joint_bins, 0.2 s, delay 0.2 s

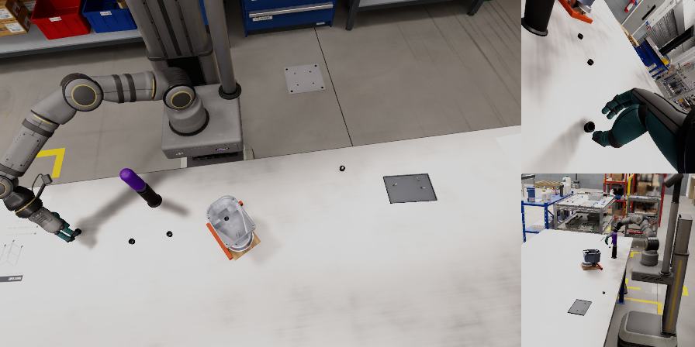R joints 70 57 29 59 14 69 -96, 441 -357 42, 0 0 -100, 79 62 0, 32, tips 12 17 104, 20 61 106, 5 61 105. Torso joints 431. Base. Camera 747 231 870, -46 1 -89, 10 99 -4

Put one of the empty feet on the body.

128 128 128 128 128 128 128 100 128 128 128 128 128 128 128 128 128 128 128 128 128
